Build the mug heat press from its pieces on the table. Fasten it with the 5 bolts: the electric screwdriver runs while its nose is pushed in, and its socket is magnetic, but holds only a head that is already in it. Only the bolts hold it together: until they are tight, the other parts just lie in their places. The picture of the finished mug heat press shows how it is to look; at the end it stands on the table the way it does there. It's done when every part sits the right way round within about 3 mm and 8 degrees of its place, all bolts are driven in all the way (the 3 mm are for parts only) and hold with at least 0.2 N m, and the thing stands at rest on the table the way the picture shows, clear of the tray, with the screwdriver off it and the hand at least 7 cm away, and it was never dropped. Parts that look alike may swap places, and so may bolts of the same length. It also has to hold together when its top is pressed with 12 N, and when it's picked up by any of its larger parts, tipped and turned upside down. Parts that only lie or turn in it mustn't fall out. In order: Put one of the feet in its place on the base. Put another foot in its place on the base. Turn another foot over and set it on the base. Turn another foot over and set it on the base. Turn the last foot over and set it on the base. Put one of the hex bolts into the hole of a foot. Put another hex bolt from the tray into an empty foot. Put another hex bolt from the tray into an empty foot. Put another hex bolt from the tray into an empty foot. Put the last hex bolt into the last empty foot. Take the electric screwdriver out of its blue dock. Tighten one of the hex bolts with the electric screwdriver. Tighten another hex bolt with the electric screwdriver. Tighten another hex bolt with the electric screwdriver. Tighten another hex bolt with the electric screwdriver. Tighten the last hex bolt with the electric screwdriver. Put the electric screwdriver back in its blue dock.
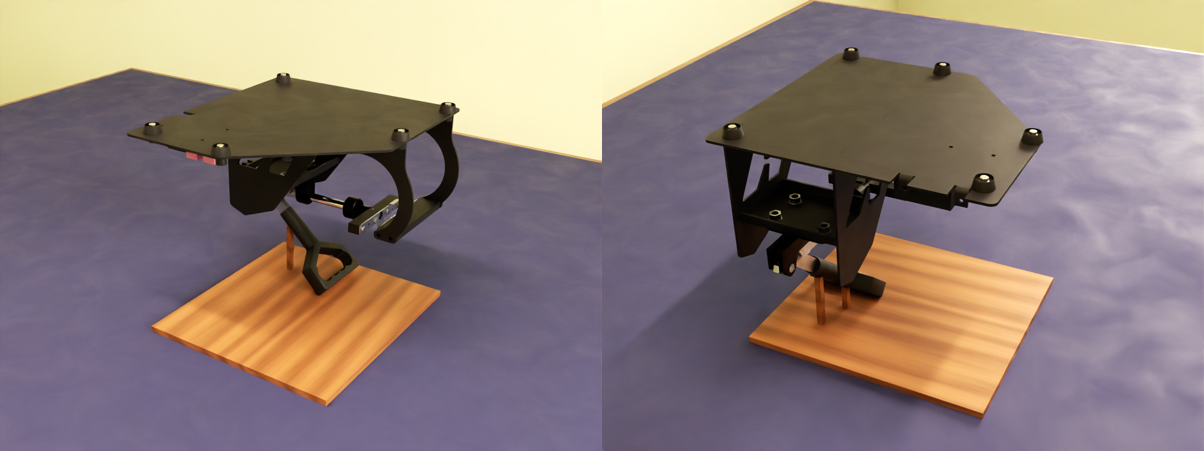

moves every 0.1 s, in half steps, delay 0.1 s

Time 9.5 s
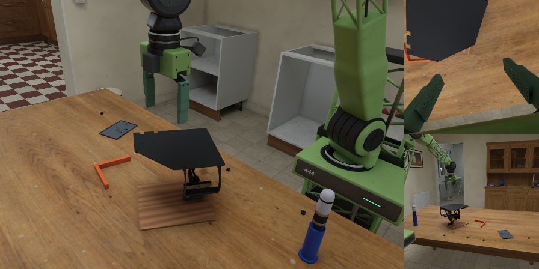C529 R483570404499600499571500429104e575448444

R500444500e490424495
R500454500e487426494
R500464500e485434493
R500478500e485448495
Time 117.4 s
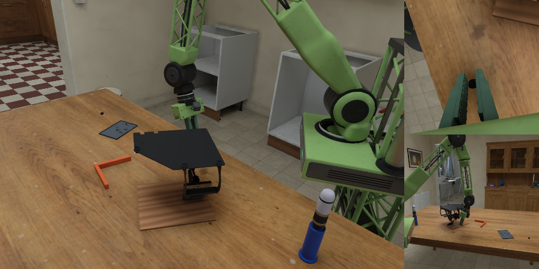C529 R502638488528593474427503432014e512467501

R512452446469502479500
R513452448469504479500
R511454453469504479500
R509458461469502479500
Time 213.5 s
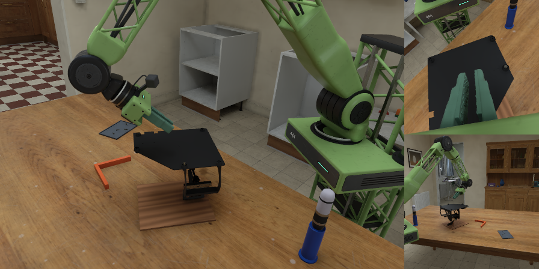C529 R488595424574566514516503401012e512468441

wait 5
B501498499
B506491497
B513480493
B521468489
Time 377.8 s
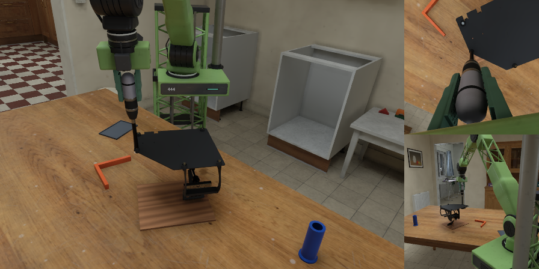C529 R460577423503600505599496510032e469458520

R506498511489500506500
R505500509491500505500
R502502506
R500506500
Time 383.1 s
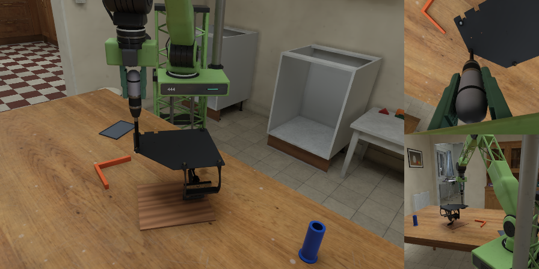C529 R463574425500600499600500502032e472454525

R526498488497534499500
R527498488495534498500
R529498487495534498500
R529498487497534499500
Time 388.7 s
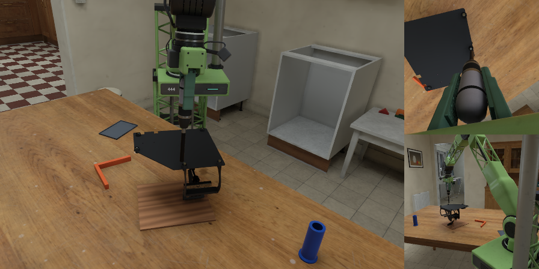C529 R495575411496599488528489405032e488457521

R510502503
R506506500
R502508499
hold
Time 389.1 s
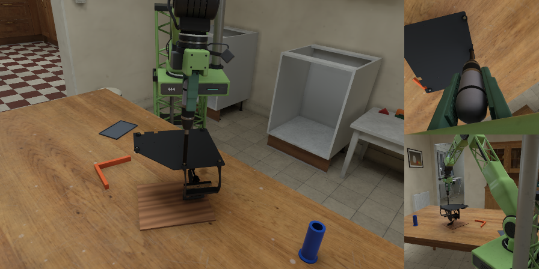C529 R496576412496599488528489405032e489457521

R501504502
R500508500
R500506500
R500508500
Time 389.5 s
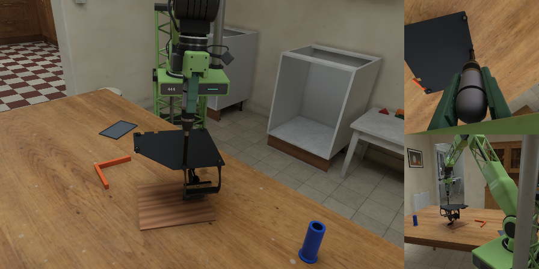C529 R496577412496599487528489405031e489458521

R499508498502502499500
hold
R500504500
R501500502
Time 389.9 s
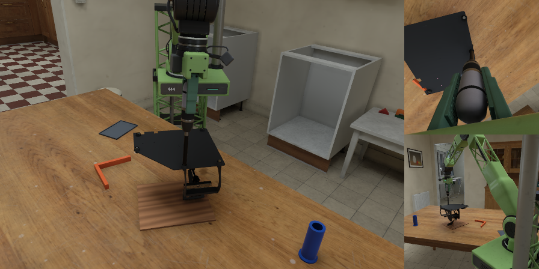C529 R496577411496599488527489404031e489458520

R501500502
R500502500
hold
hold
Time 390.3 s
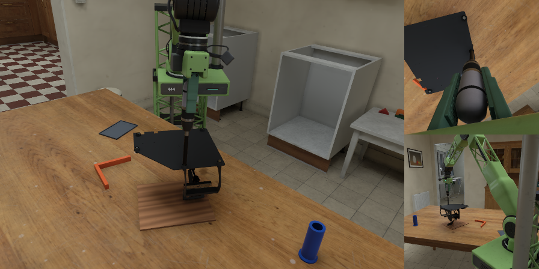C529 R496577411496599488527490404032e489458521

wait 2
R500504500
R500506500
R500508500
R500508500
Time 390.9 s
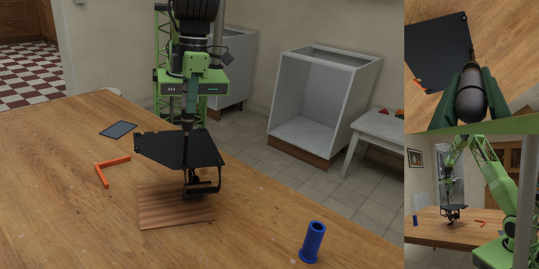C529 R496577411496599488527489404031e489458520

hold
R500504500
R500500500
R501498502
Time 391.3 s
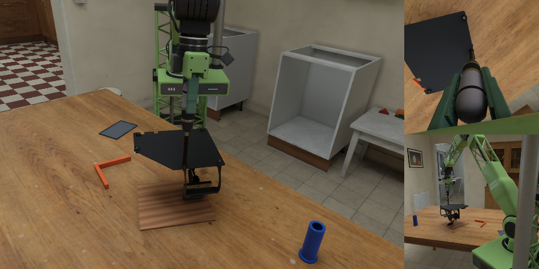C529 R496577411496599487527489404031e490458520

hold
hold
hold
hold
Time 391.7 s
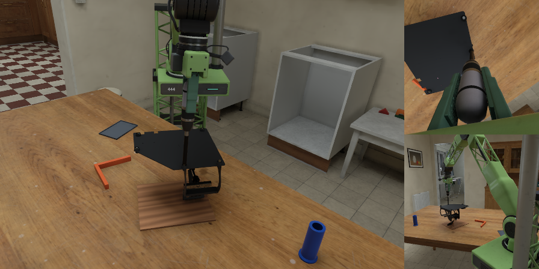C529 R496577411496599487527489404031e489458521

R499500498504500499500
R497500491512500498500
R496500482518500496500
R495500481519500495500
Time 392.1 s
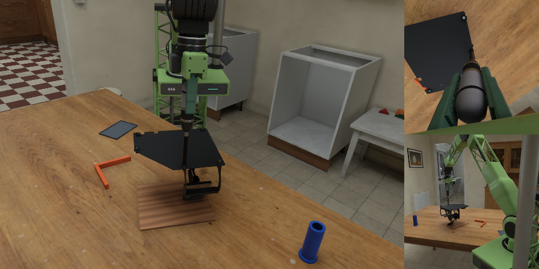C529 R496577409497600494527495404031e489461517

R496500482516500496500
R498502490
R499506498504500499500
R501510502
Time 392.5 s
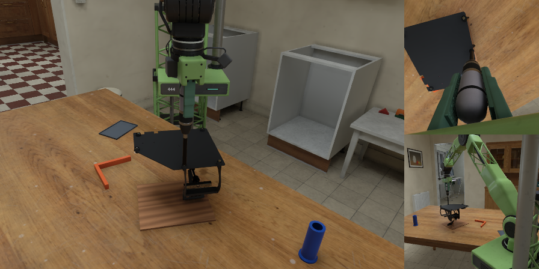C529 R495577407499600501527501404032e488465512

R500514500
hold
hold
hold
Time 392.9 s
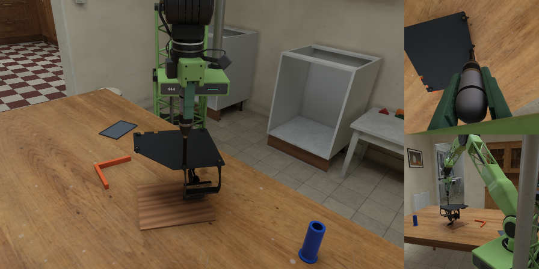C529 R495578407499600501527501404031e488465512

hold
R501508502
hold
hold
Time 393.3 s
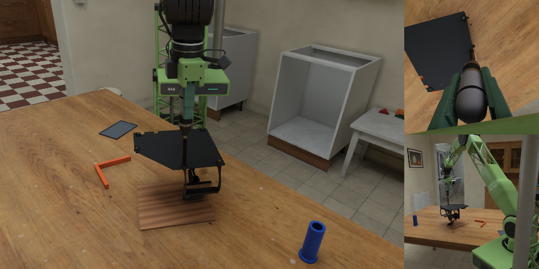C529 R495578407499600501527501404031e488465512

R500508500
hold
hold
hold
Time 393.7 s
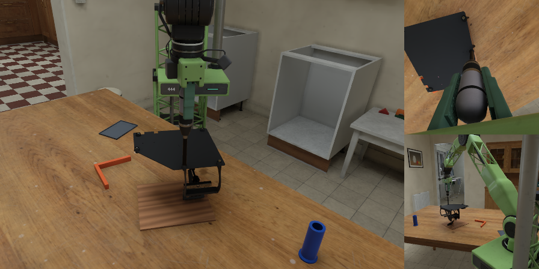C529 R495578407499600501527501404031e488465512

R500508500
hold
R501508502
R501508502
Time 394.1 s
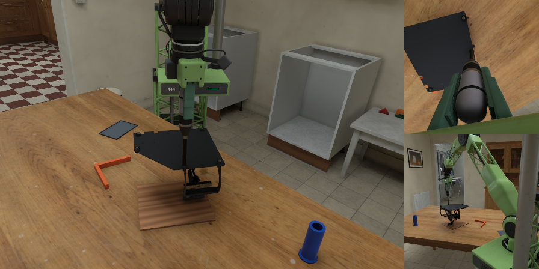C529 R495578407499600501527501404031e488466511

hold
R500508500
hold
hold
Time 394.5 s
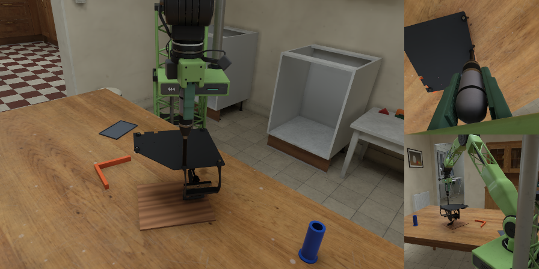C529 R495578407499600501527501404031e488466511

hold
hold
R500508500
hold
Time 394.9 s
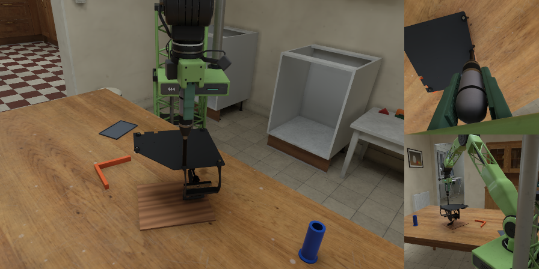C529 R495578407499600501527501404031e488466511

hold
R501508502
hold
hold
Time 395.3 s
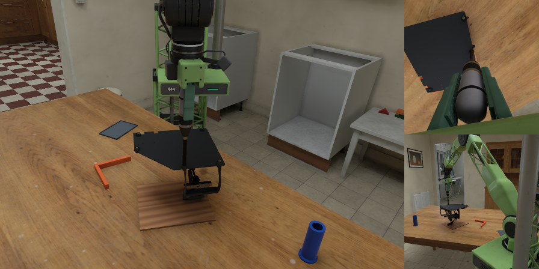C529 R495578407499600501527501404031e488466511

R500508500
hold
hold
hold
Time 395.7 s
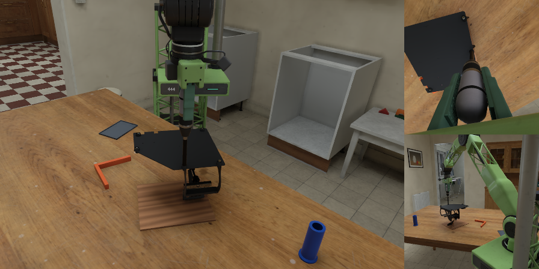C529 R495578407499600501527501404031e488466511

hold
hold
hold
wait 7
R500502500
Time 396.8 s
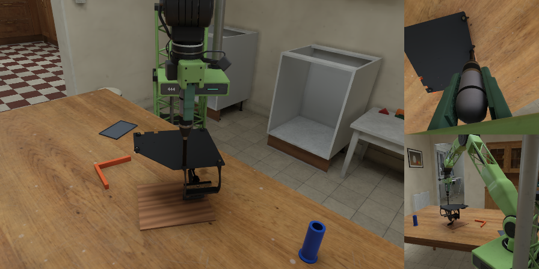C529 R495578407499600501527501404031e488466511

R500494500
R500488500
R501480502
R501474502
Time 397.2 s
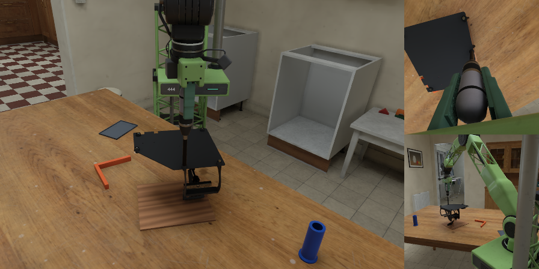C529 R495576407499600501527502404031e488465512

R498480501
R493490498
R491496499
R489498500
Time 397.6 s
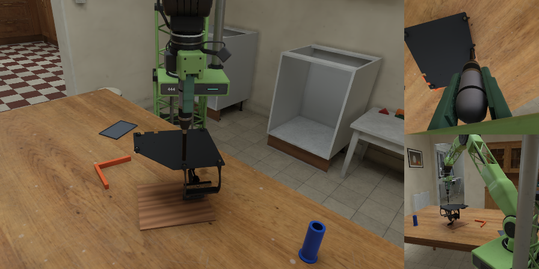C529 R494574407499600502527502404031e487465513

R489498498
hold
R498498501
hold
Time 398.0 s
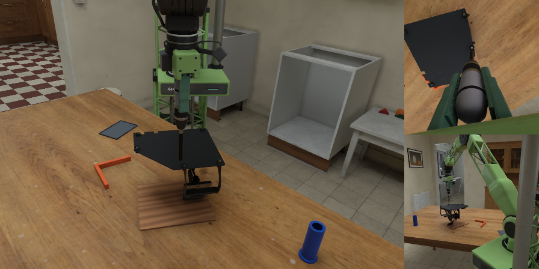C529 R493574407499600502527502404031e486465512

R500498500
hold
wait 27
R505500502498500501500
R508502505496500500500
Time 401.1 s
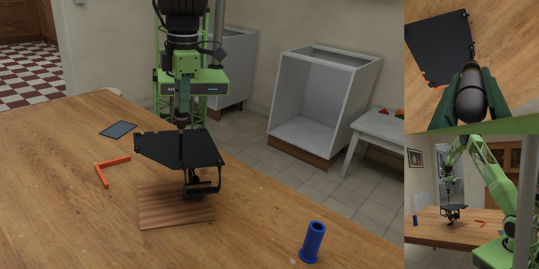C529 R493574407499600501527501404031e487464513

R512504510494500500500
R510506511492500501500
R507506508492500501500
R502506506
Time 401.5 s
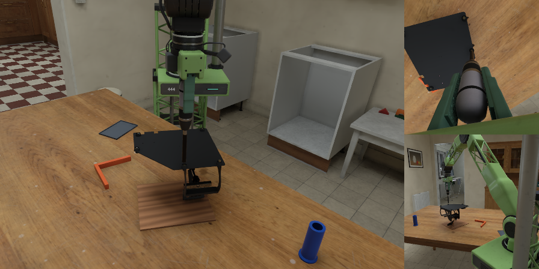C529 R495575409499600496527497404031e488462515

R501506504
R501504502
R500504500
R499506498
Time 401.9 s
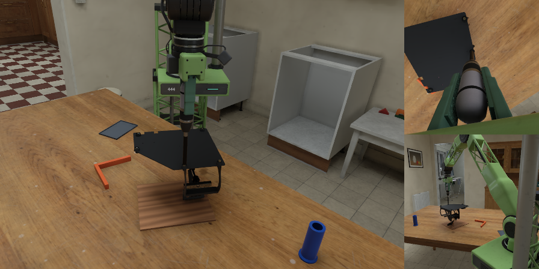C529 R495577409499600495527496404031e488461516

R499506498
R500504500
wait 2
R500500500
R500498500
R500498500
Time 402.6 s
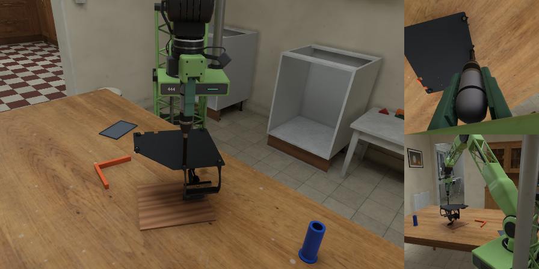C529 R495577409499600495527496404031e488462516

hold
hold
hold
hold
R499496496502500499500
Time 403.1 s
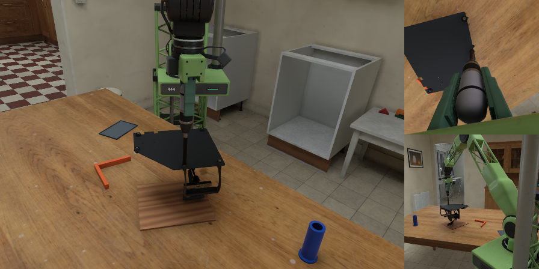C529 R495577409499600495527496404031e488462516

R499496492504500500500
R498498490506500500500
R499500492508500499500
R498500494
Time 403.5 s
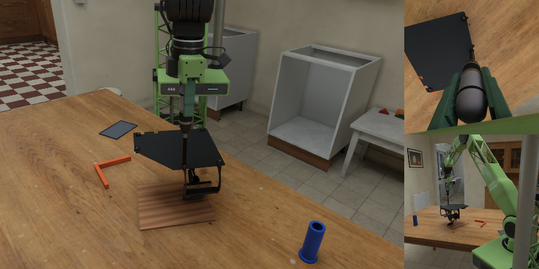C529 R495577408499600499527499404031e488464513

R499504498
R501506502
R500508500
hold
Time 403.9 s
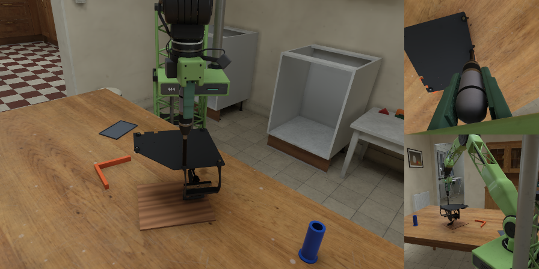C529 R495578407499600500527500404031e488465512

R499506498
hold
hold
R500504500
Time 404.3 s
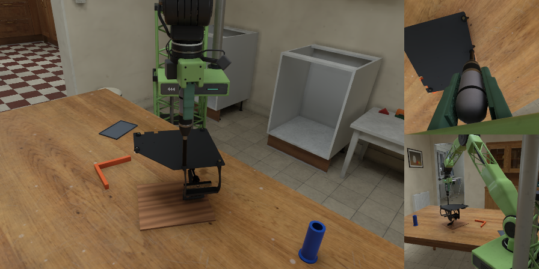C529 R495578407500600501527501404031e488465512

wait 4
R499506498
hold
hold
R500506500
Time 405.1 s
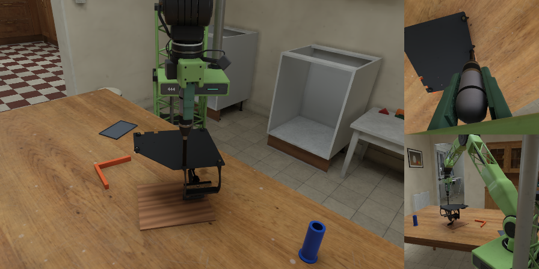C529 R495578407499600501527501404031e488465511

hold
hold
hold
hold
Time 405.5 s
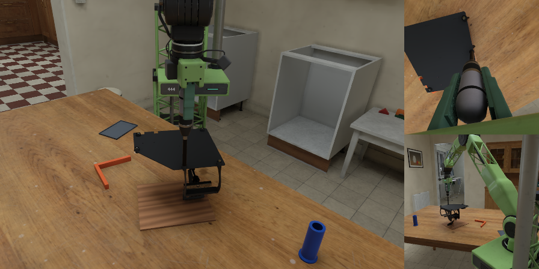C529 R495578407499600500527501404031e488465512

hold
hold
hold
R499508498
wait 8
R500508500
hold
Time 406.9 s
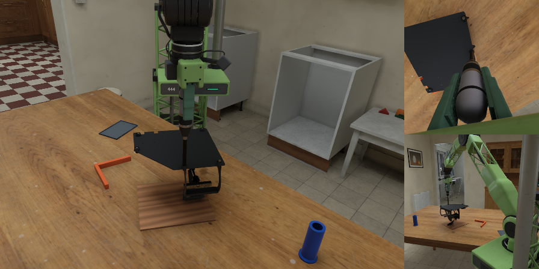C529 R495578407499600501527501404031e488466511

hold
R499508498
hold
hold
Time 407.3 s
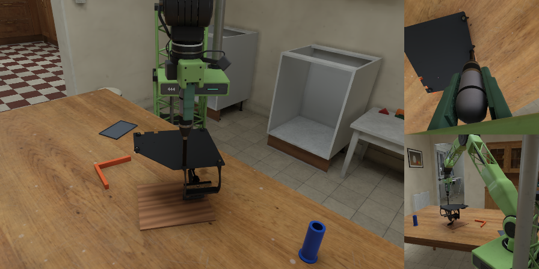C529 R495578407499600500527501404031e488465511

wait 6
R500502500
R500492500
R514482503
R537472508500500504500
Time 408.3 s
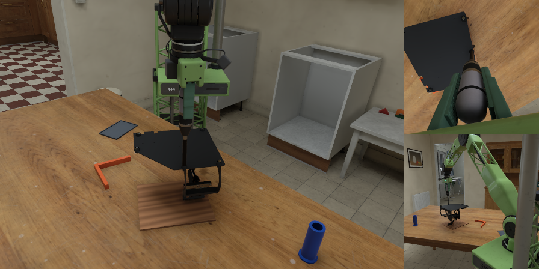C529 R495578407499600500527501404031e488465512

R565468515500500504500
R580482515500500506500
R576494515500500506500
R562498513
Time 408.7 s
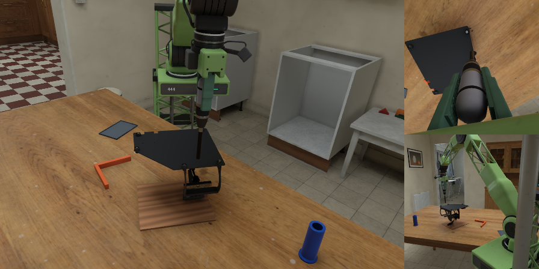C529 R509573410495600500527502404031e498463515

R540500511501500502500
R521506505501500502500
R511508502
hold
